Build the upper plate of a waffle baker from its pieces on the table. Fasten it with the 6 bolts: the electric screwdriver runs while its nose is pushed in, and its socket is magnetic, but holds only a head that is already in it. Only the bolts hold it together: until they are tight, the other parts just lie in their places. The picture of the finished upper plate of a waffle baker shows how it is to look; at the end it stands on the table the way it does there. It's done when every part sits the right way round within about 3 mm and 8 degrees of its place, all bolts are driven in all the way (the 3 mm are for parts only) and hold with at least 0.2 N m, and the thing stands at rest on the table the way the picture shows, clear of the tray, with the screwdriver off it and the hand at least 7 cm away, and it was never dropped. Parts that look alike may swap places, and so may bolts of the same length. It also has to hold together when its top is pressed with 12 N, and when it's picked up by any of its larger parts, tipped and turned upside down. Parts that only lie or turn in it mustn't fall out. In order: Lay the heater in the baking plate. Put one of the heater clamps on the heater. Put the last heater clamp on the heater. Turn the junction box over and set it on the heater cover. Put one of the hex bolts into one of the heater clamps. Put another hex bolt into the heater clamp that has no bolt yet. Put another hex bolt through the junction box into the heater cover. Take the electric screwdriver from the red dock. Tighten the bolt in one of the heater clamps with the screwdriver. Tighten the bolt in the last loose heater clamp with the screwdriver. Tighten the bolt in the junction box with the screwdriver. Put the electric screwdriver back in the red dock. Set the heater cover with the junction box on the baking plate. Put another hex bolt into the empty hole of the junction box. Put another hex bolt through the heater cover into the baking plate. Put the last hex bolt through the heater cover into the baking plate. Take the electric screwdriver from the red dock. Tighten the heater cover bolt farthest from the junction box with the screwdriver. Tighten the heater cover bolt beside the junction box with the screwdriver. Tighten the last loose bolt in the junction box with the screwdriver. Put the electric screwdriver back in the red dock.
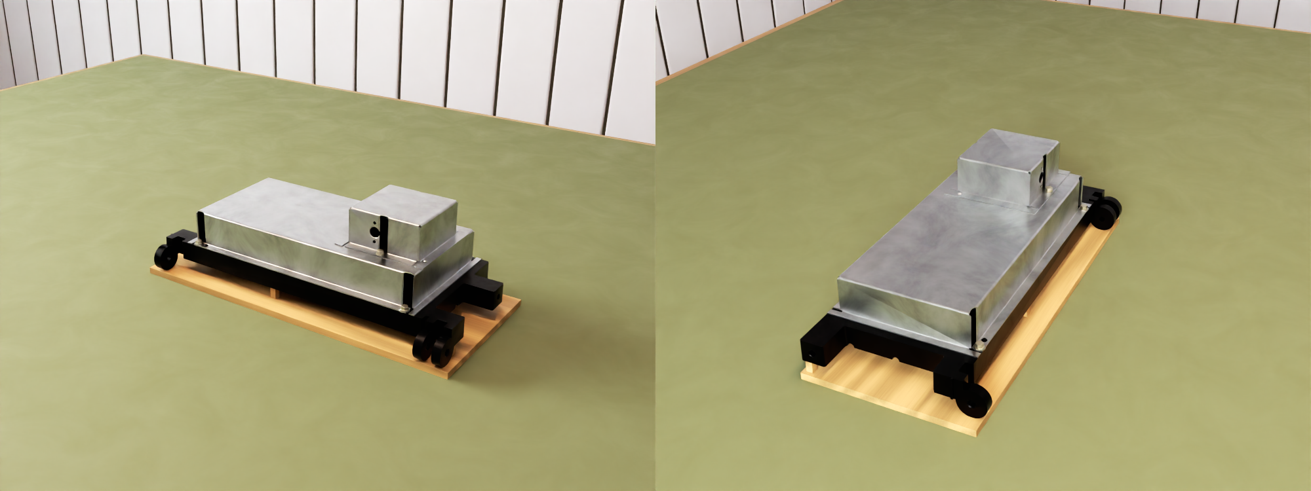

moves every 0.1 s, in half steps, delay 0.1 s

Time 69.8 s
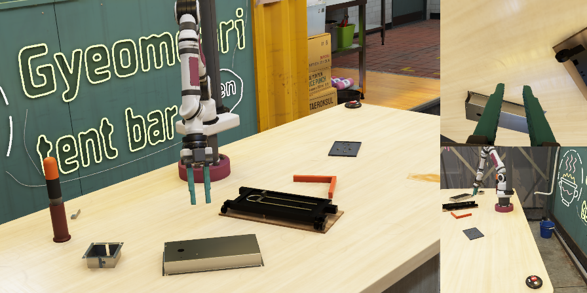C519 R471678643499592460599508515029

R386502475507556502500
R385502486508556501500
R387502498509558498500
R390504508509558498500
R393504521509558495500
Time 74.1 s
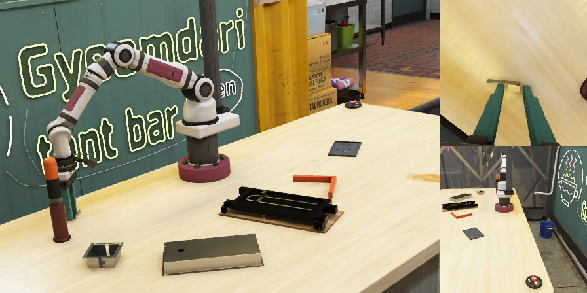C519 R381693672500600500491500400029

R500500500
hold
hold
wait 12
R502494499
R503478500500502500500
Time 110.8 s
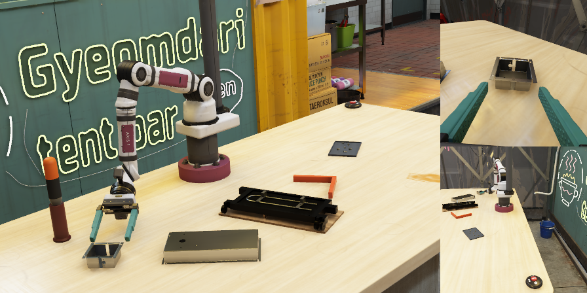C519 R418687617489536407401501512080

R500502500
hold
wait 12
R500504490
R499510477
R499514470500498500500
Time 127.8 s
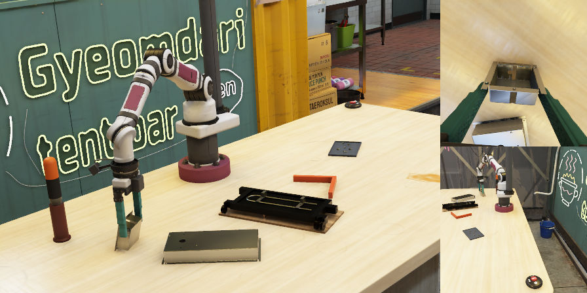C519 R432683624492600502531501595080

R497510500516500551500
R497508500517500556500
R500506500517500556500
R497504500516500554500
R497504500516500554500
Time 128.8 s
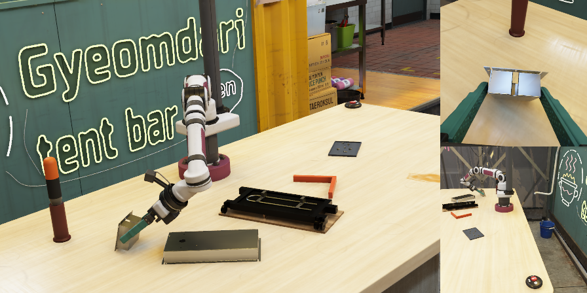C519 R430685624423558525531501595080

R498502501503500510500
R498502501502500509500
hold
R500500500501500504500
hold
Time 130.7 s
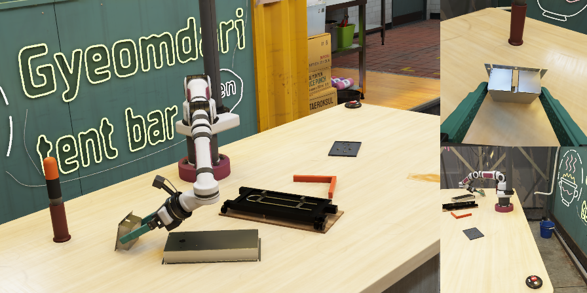C519 R430686624418550526531501595080

R496504501
R494502502
R496502501
hold
hold
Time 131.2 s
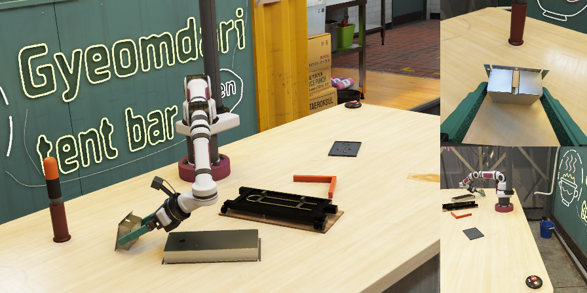C519 R429686624418550526531501595080

hold
R500500500500500500460
R500500500500500500460
R500500500500500500460
hold
R500500500500500500460
R500500500500500500490
R500500500500500500490
R500500500500500500490
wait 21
R500496500496504501500
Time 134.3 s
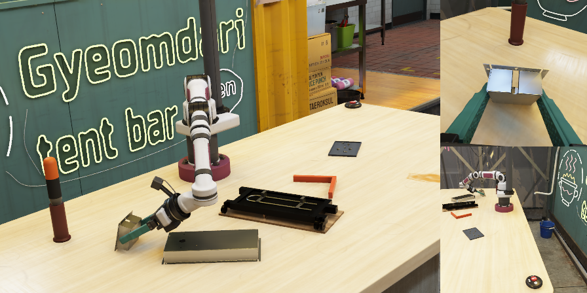C519 R429686624418550526531501595066

R500486500487510503500
R500478500474518506500
R500478500459528510500
R500480503451536512500
R500480503445540515500
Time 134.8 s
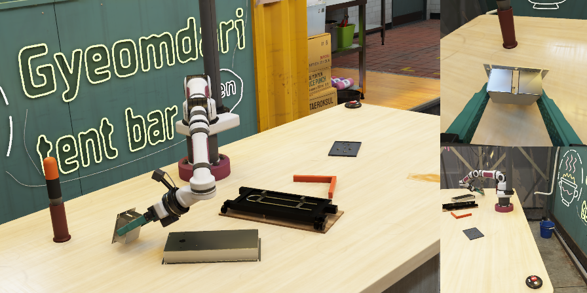C519 R429682624419552528548529583066

R501480502442542514500
R501480502442544514500
R498480504442546514500
R494480505443546516500
R489482506446546516500
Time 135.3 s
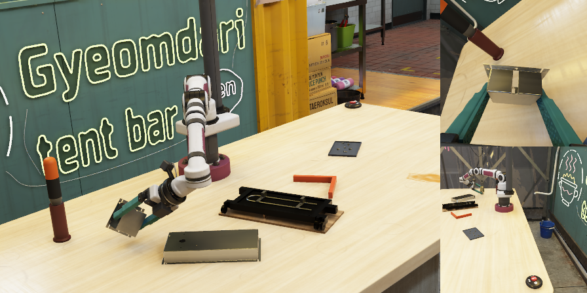C519 R428677625424557531564569533066

R488486507446546516500
R486490509444548517500
R485492510446548516500
R485496513446548516500
R483500511447548518500
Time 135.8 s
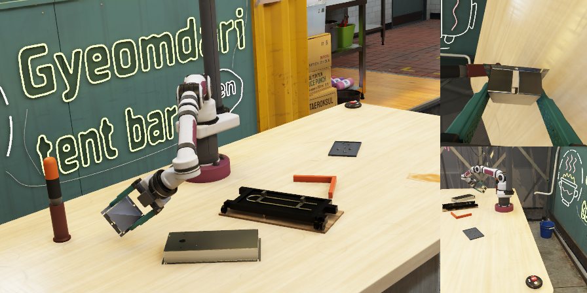C519 R425674627428561533553579469066

R483506511447550518500
R483508511448550519500
R486512511448552519500
R486516509450552518500
R488518507451552519500
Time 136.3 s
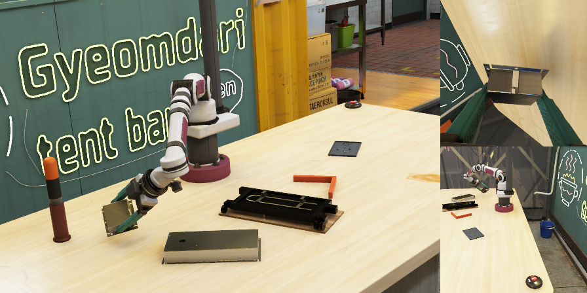C519 R420677630433565536513558419066

R489518509451552519500
R489518509451552519500
R489518506453552521500
R491518505454552520500
R492520506457552520500
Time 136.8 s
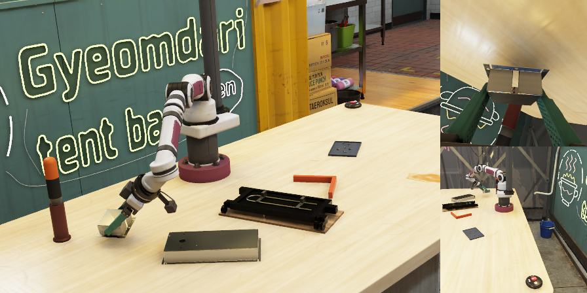C519 R418682632438569538463517409066

R494524505466540515500
R494530505482520510500
R495530504494506502500
R497524500
R499514498
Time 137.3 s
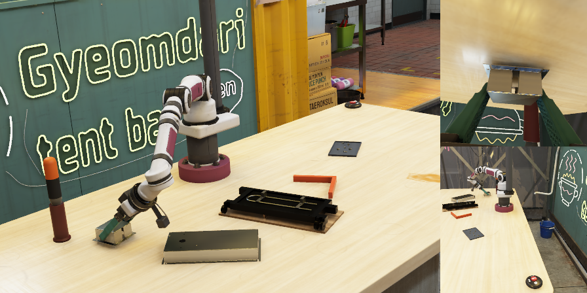C519 R416689633440570539445500416066

R499510498
hold
R500502500
R500500500500500500514
hold
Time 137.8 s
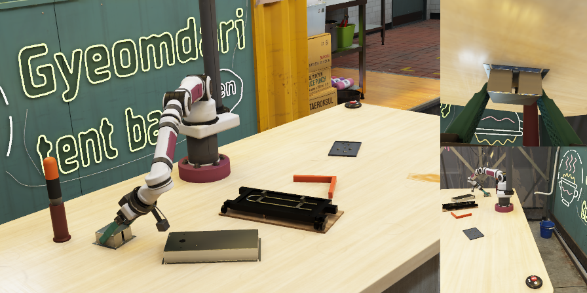C519 R416690633440570538446500416066

hold
hold
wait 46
R500500500497500497500
R502500499493500488500
R502498499485500476500
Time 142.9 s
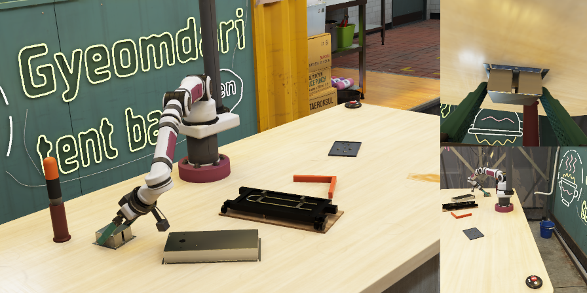C519 R416690633441572538446499416080

R503498497478500464500
R506496498472500456500
R506496498471500452500
R504494499471500452500
R504496499474500459500
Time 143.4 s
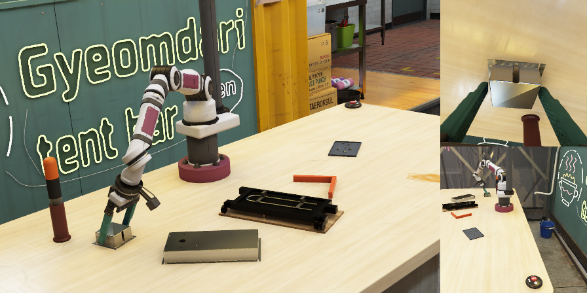C519 R417690632471594519446500416080

R502498499479502465500
R500502500486500473500
R500502500489500480500
R500502500493500488500
R500500500494500492500
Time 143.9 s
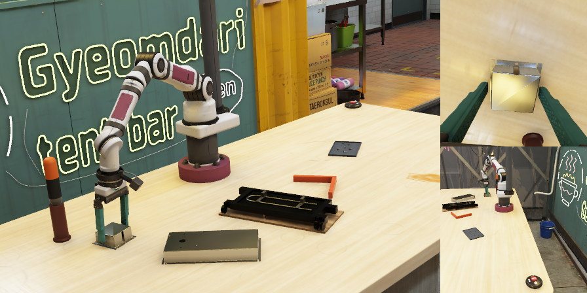C519 R417690632495600503446500416080

R500500500495500494500
R500500500498500494500
R502500499499500496500
hold
R501502502499500498500
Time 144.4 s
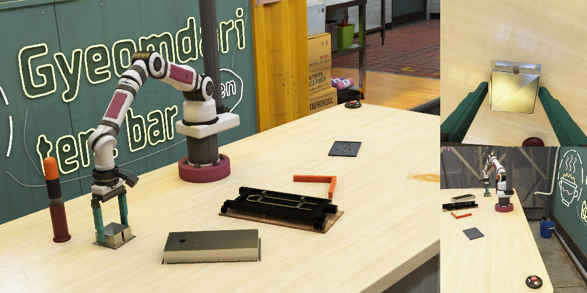C519 R418690632500600500446500416080

hold
R500500500
hold
hold
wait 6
R500504500
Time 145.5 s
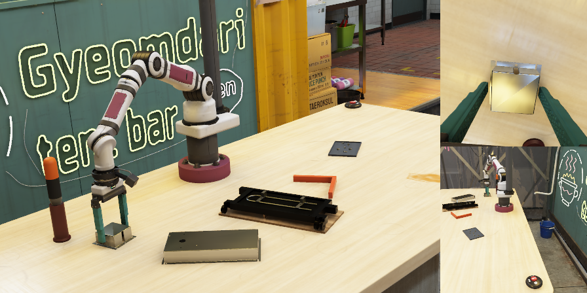C519 R418690632500600500446500416080

R497508500
R497508500
R500506500
R502504499
R500504500
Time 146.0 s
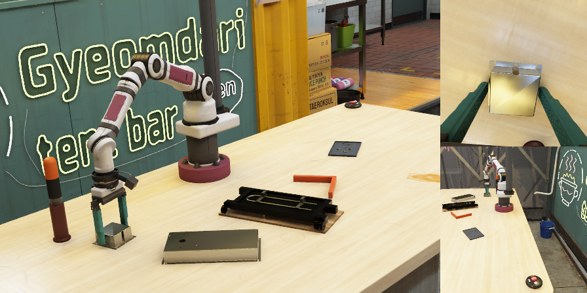C519 R418691632500600500446500416080

hold
hold
R500500500500500500460
R500500500500500500460
R500500500500500500460
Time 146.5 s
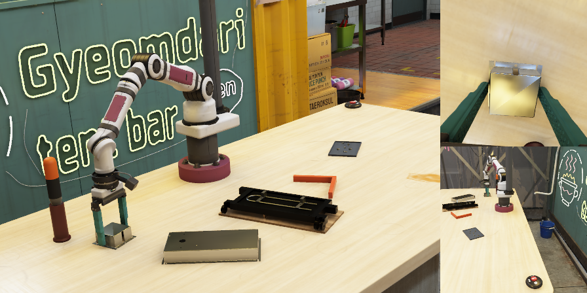C519 R417692632500600500446500416067

R500500500500500500490
R500500500500500500490
R500500500500500500490
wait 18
R502488499500504500500
R506466498500512500500
R528454487500524500500
R559454474500540500500
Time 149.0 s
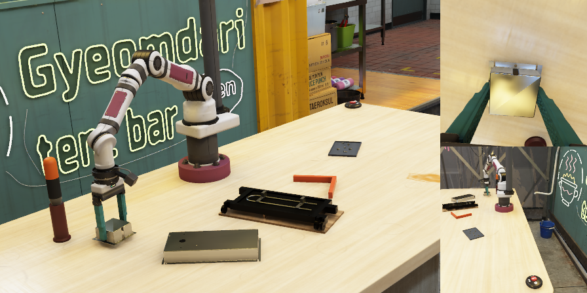C519 R420686631500600500438500421066

R584460464500550500500
R593470459500552500500
R598478458500552497500
R601480459500552497500
R602478457499552498500
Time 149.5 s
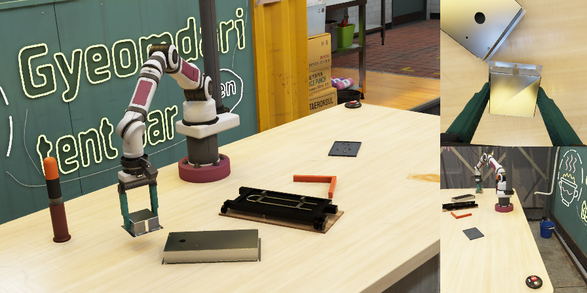C519 R444678621500600501409500458066

R598480458499552498500
R596480460499552498500
R592480461499548498500
R574488467499538498500
R553502477499526498500
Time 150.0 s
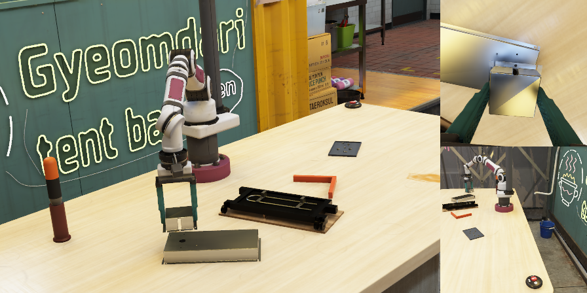C519 R467673611500600500400500500066

R530514486499514498500
R512518493
R503516497
R500508500
R500504500
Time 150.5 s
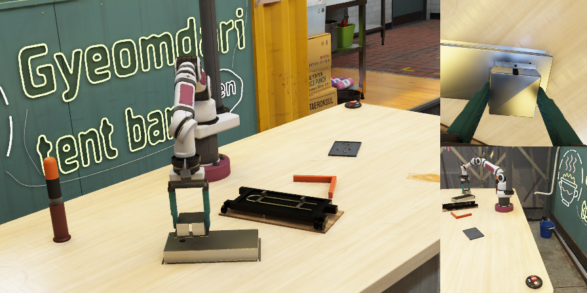C519 R471677609500600500400500506066

hold
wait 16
R498500501
R490506500
R478512502500502500500
R473516502
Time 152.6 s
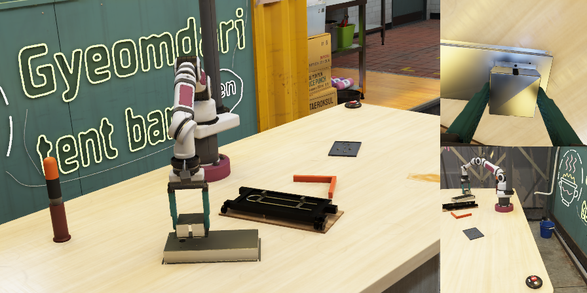C519 R470678609500600500400500506066

R474518500500504500500
R482516500
R487514500
R493512501
R497510500
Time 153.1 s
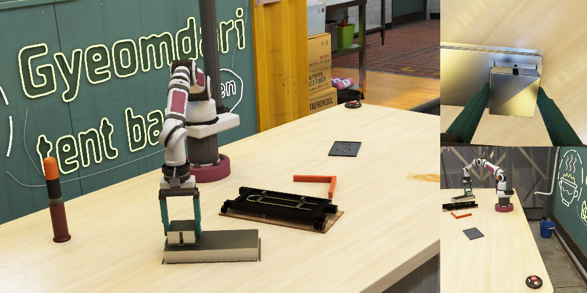C519 R465682610500600500400500508066

R499508498
R500506500
R500504500
R503504500
hold
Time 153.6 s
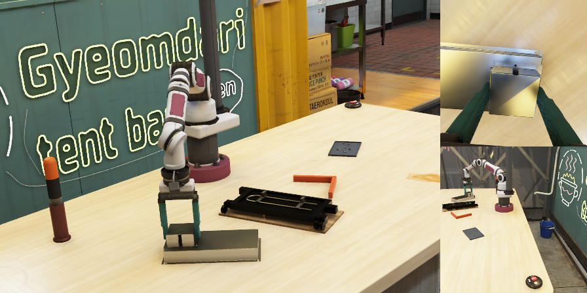C519 R465684609500600500400500508066

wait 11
R502502499500502500514
R502502499500502500513
hold
hold
hold
